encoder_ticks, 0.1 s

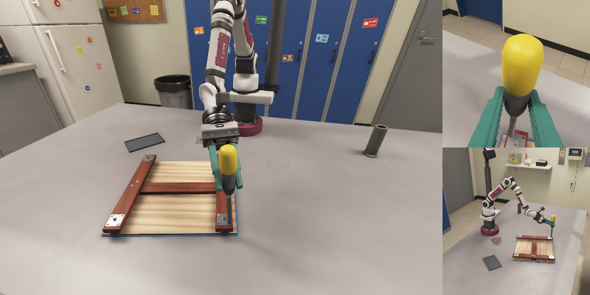R joints 3 39 111 124 43 13, 566 78 158, 78 39 -49, 44 -90 -1, 29. Camera 867 158 434, -81 -26 -52, -29 96 -2
2077,2490,3315,3461,2536,2199,29

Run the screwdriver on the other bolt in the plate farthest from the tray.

2076,2493,3315,3468,2533,2191,0
